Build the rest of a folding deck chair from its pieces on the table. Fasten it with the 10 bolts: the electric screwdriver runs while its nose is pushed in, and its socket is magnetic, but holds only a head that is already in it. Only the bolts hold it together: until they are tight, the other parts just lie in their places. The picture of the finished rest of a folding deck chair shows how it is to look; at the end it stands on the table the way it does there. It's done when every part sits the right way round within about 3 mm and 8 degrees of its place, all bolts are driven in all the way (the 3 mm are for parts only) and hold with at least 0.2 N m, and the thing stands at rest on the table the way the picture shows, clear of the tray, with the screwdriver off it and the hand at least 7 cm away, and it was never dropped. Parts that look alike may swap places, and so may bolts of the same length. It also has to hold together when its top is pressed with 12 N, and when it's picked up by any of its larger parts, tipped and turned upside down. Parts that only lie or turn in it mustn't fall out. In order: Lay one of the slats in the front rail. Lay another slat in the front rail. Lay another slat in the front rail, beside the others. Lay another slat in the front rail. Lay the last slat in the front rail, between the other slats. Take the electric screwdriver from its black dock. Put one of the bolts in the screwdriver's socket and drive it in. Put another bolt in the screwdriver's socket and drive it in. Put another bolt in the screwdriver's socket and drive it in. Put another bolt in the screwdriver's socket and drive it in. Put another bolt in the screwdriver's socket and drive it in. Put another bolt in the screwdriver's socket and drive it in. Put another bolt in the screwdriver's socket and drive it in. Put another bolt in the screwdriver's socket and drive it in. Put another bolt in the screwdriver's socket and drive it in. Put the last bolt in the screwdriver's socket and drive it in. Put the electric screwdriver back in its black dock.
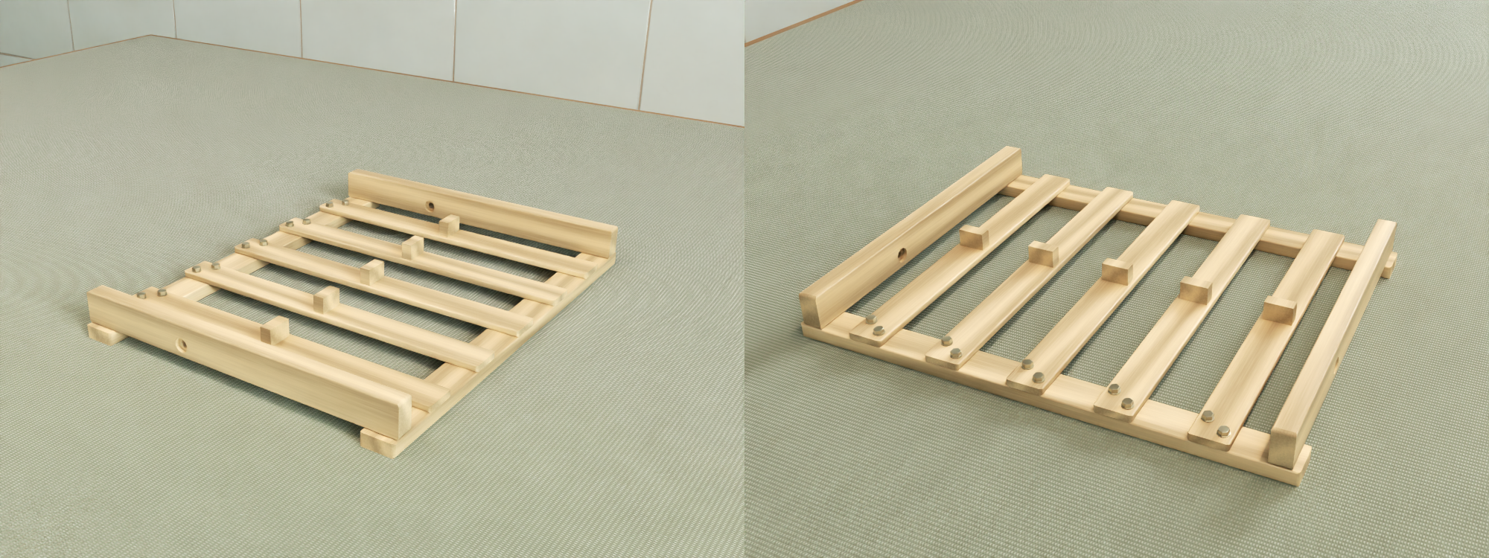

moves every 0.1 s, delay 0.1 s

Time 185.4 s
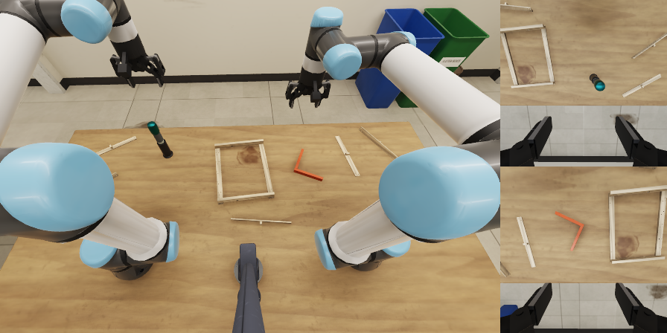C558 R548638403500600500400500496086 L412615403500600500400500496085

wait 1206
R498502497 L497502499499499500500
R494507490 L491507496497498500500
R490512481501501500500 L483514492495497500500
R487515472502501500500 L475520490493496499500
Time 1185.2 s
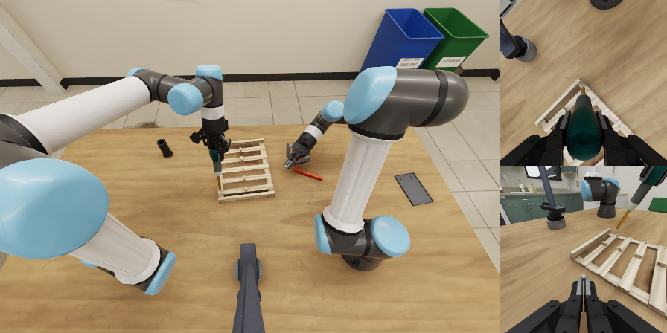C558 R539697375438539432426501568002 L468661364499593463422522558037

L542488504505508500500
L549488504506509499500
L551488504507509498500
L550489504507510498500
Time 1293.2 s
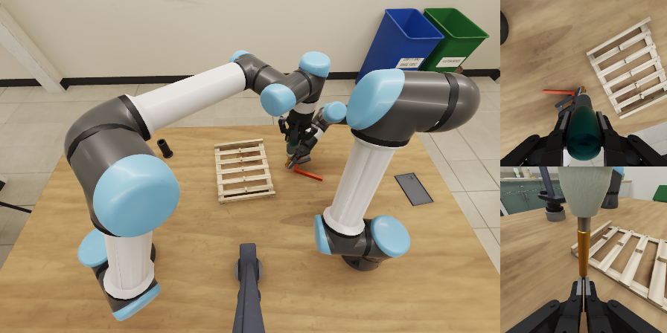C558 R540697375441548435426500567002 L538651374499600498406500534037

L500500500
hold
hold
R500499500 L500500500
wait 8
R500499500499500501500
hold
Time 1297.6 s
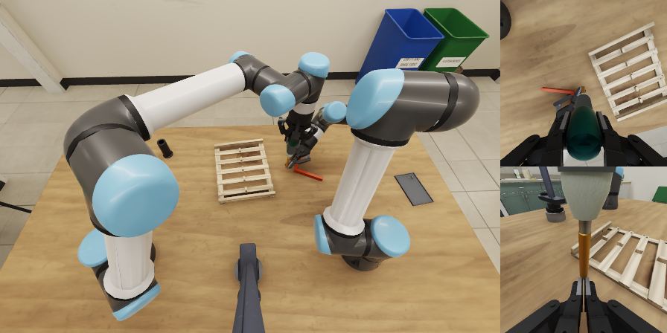C558 R540696375441548435426500567002 L538652374499600498404500527037

L500500500500502500500
L500500500500504500500
L500500500500505500500
L500500500500505500500
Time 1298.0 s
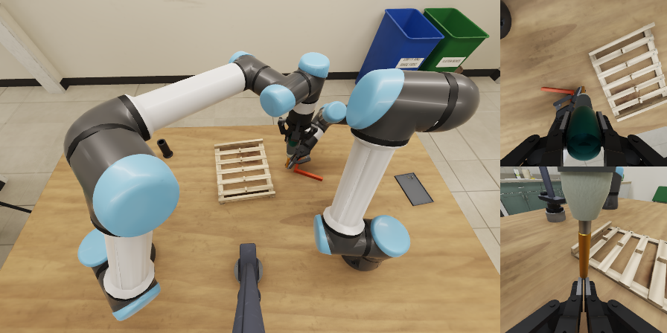C558 R540697375441548435426500568002 L538652374499600498404500528037

L500500500500505500500
L500501500500504500500
L500500500500504500500
L500500500500505500500
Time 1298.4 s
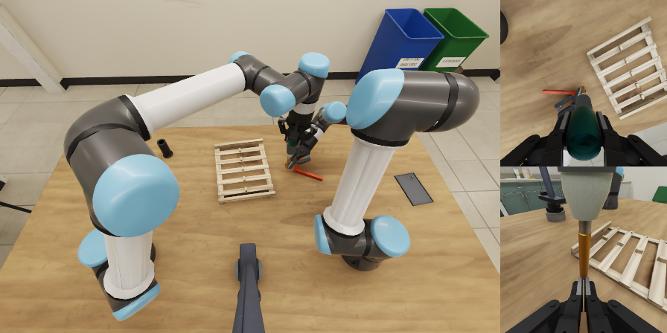C558 R540697375441548435426500568002 L538652374499600498406500535037

L500500500500505500500
L500501500500504500500
L500500500500504500500
L500500500500503500500
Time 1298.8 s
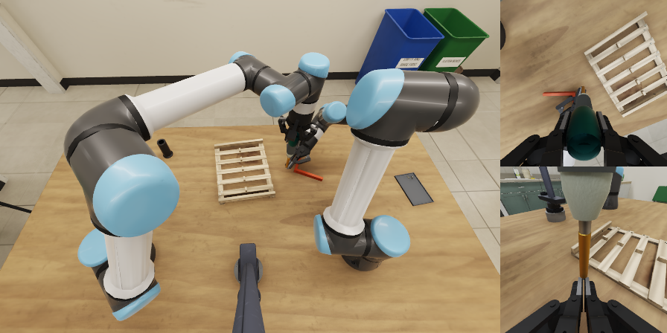C558 R540697375441548435426500568002 L538652374499600498409500542037

L500500500500500500500
hold
hold
hold
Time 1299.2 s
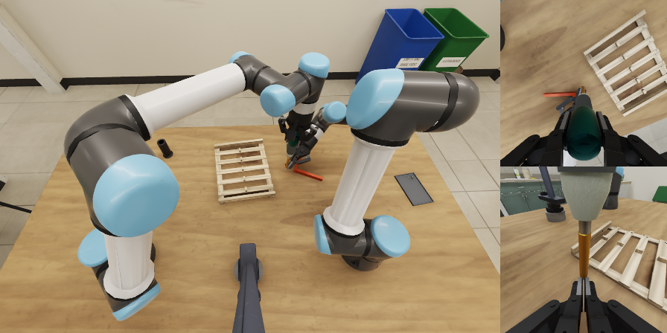C558 R540697375441548435426500567002 L538652374499600498409500542037

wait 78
R500500500500500500514
R500500500500500500505
hold
hold
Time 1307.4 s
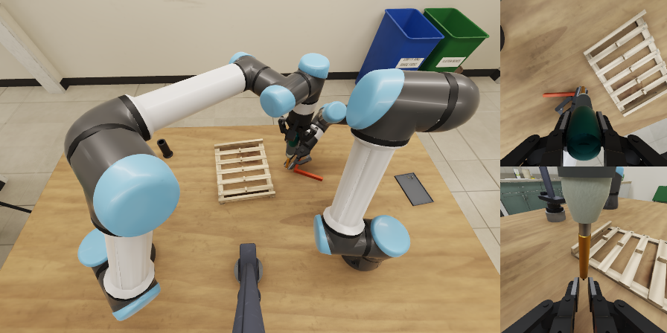C558 R540697375441548435426500567011 L538652374499600498409500542037

R501500502 L500497500
R504497506 L500490500
R508494510 L498485500
R512493511501499499500 L491487502500501500500
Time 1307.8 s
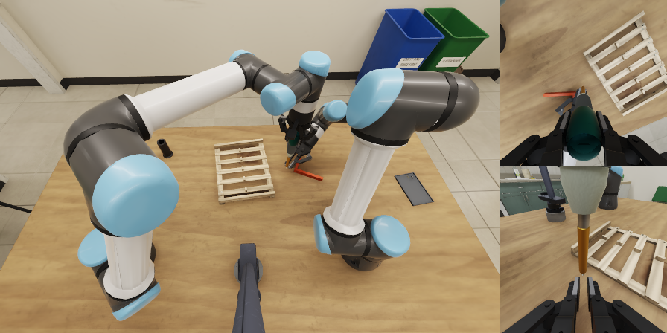C558 R541696377441548435426500568011 L538650374499600498409500542037

R517494509502498498503 L482493503
R521497504504496496503 L472498504500502500500
R527499501507494494495 L463500505501503500500
R536500498509492493500 L457500508501504500500
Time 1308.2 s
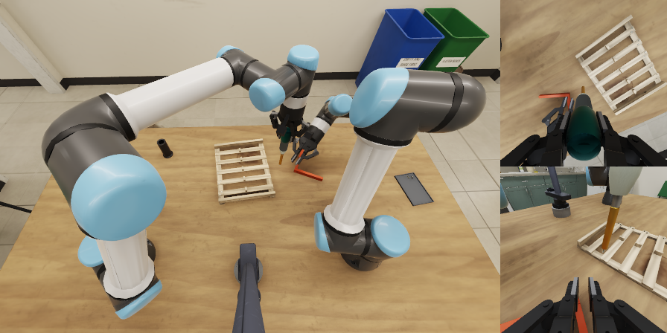C558 R551694380447555435423500564013 L526648376499600498411500545037

R546500496511491491500 L453499511500504500500
R549500495513490490500 L454500512500504501500
R550500495514488490500 L453501512500504501500
R551500494514488491500 L451502511500504501500
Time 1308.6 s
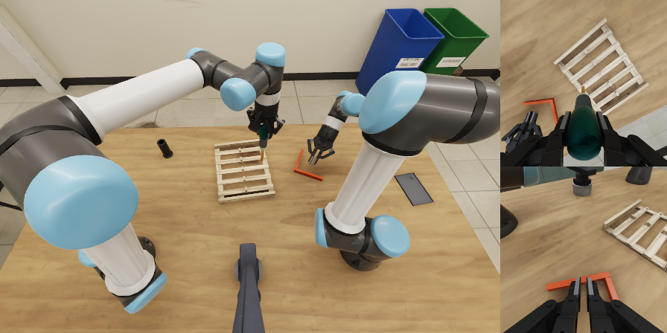C558 R569694378461570440416499554008 L509648380499600499414500550037

R550500494514488491500 L450503510500504500500
R551500495516488491500 L450503509501504501500
R552500496516488492500 L451503509501504501500
R553500496516488493500 L454503509500503501500
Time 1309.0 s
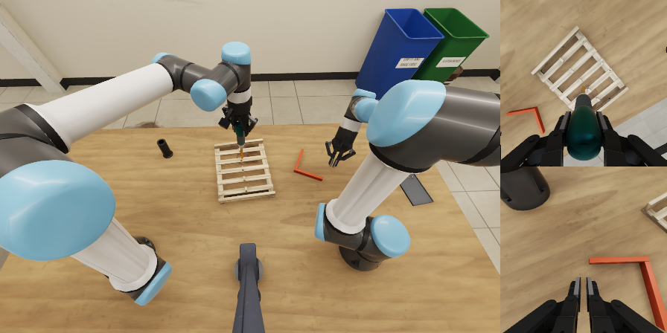C558 R591694376479585452408499539008 L487650384500600499417500555037

R553500496516488493500 L457503509500503500500
R553501496516489493500 L461501509500503501500
R552501495516489494500 L465501508501503501500
R550501496516489495500 L473506505501503501500
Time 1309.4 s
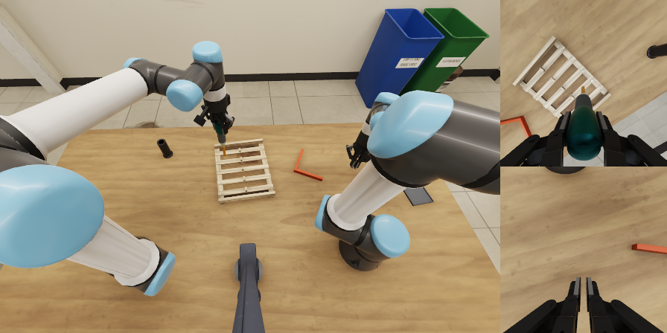C558 R617694374493596474402499521008 L467652388500600500420500560037

R550500497517488495500 L481512503
R552500498517488496500 L490514502
R553500499517489497500 L497512500
R552499499517489498500 L500506500
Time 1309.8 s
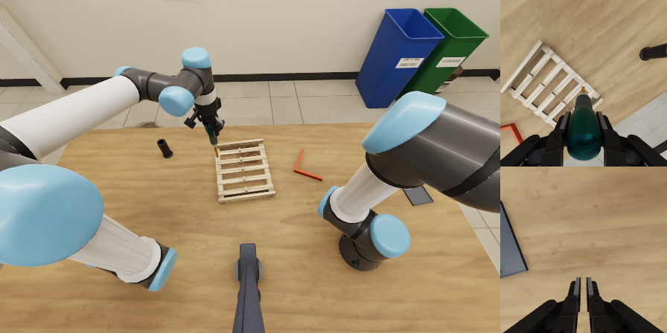C558 R639694373499600497400499505008 L461657389500600500421500561037

R553498498517489499500
R550498498516489499500
R549499498517489500500
R549501498517489501500
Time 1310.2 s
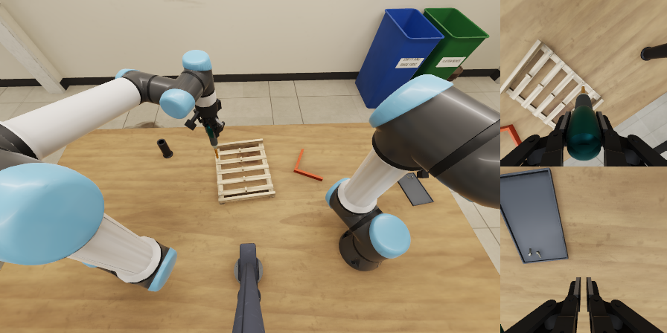C558 R661694373496597522401499488008 L462658389500600500421500561037

R544504498515491501500
R535510498512493501500
R525516498508495501500
R512516499504497500500
